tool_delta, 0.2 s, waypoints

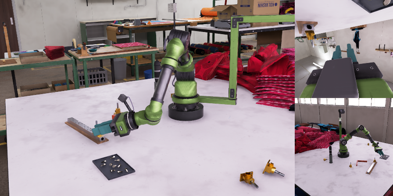R -203 446 1114, -94 29 16, -15 5 -99, 22. Camera 540, -1 29 96, 100 4 0

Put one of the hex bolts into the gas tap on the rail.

R524545484467509492500
